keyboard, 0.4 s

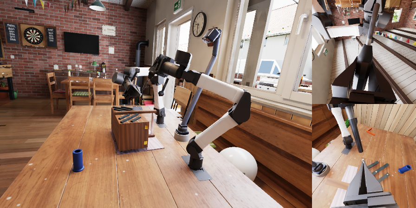R -80 180 918, 46 48 -74, -73 -26 -63, 1. L -15 42 898, -59 -18 79, -74 -28 -61, 34. Camera 483, 2 24 97, 100 -7 0

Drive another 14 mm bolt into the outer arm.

R> d2 r15 s3 k1 x1 L> x11
